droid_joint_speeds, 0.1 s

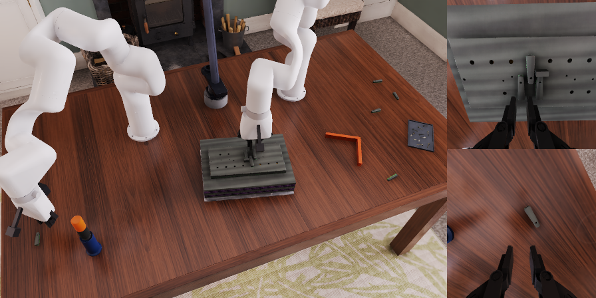R joints -35 19 -14 122 7 40 -13, 386 -704 828, 0 1 -100, -65 -76 0, 26. L joints 67 4 -21 131 2 45 29, 369 9 886, 0 0 -100, -27 -96 0, 16. Camera 1114 -387 1861, -60 23 -77, 35 94 1

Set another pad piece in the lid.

[0.15, 0.11, -0.16, -0.10, 0.13, 0.02, 0.96, 0.71, 0.00, 0.00, 0.00, 0.00, 0.00, 0.00, 0.00, 0.82]
